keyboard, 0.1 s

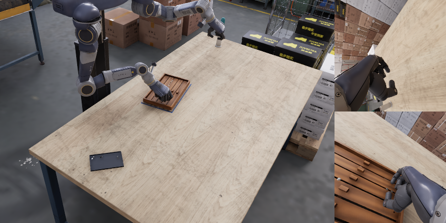R 55 1090 1479, 11 98 17, 92 -4 -40, 14, tips 18 27 106, 17 68 108, 7 44 74, -10 40 66, -21 39 59. L 349 837 1784, 4 91 42, -94 -11 33, 13, tips 18 -27 106, 17 -67 107, 7 -43 74, -10 -40 66, -21 -39 59. Base. Camera 1115, 4 62 78, 100 -7 0

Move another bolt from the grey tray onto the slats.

R> d1 r12 s2 x7
